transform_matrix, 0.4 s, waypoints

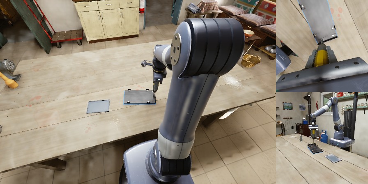R 447 -90 161, 1 2 -100, 94 -33 0, 31. Base. Camera 14 134 689, 60 -16 -78, -25 -97 0
matrix: 0.329 0.944 0.009 0.447 0.944 -0.329 0.016 -0.090 0.019 0.003 -1.000 0.161; gripper: 0.031
base: 0.000 0.000 0.000

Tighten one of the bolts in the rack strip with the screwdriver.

matrix: 0.329 0.944 0.006 0.446 0.944 -0.329 0.015 -0.089 0.016 0.001 -1.000 0.155; gripper: 0.000
base: 0.000 -0.001 0.000
